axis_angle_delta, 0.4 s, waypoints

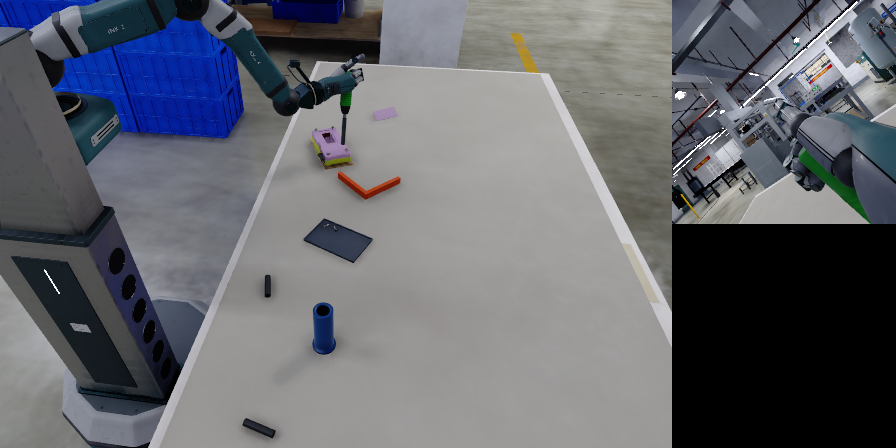R 525 -614 1014, 94 -33 -4, -32 -93 19, 0, tips 67 94 79, 22 43 77, 5 41 74. Base. Camera -753 -730 1551, 74 10 -66, 13 -99 0

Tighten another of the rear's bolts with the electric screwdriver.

position: 0.0 0.0 -0.4; rotation: -0.99 -0.13 0.00 1.5; thumb: -0.2 0.1 0.1; index: 0.1 0.1 -0.6; middle: 0.0 0.2 -0.6
base: 0.0 0.0 0.0
